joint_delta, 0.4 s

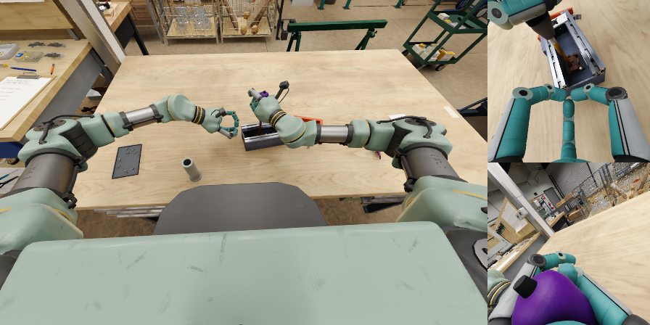R joints 65 40 -95 113 -18 -55 -89, 608 -51 180, 86 50 -5, 18 -40 -90, 12, tips 0 3 135, -13 -8 57, 19 -13 85. L joints 68 35 -89 90 -78 40 -146, 537 3 69, 10 -81 -58, -98 -17 7, 8, tips 0 12 133, 10 -6 133, -10 -6 132. Torso joints 323. Base. Camera 93 -3 580, 49 -2 -87, -5 -100 0

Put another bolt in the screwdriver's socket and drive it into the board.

R515505500527531481481488t500503499i526521462m460513436 L500500500500500500500499t500499500i500501500m500500500 B500500500
